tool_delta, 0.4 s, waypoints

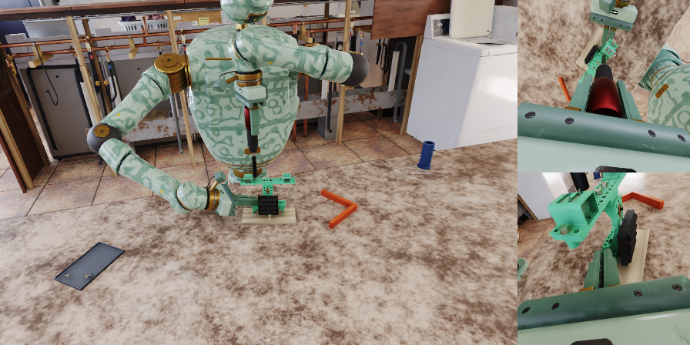R -45 582 857, 87 33 36, 38 0 -93, 3. L -34 345 861, 1 100 -1, -38 1 93, 36. Base. Camera 1392, -2 49 87, 100 5 0

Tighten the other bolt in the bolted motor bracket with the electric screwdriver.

R496500501500499500504 L502501504499500499464 B500500500
